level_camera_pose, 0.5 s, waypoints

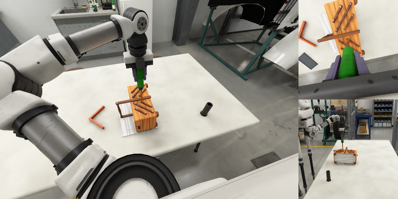R -43 333 422, 0 100 0, 97 0 26, 33. Base. Head -16 49. Camera 670, 0 76 65, 100 0 0
R489583356500600500597500526033 B500500500 E500500

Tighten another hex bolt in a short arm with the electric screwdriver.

R489585356500600500597500526023
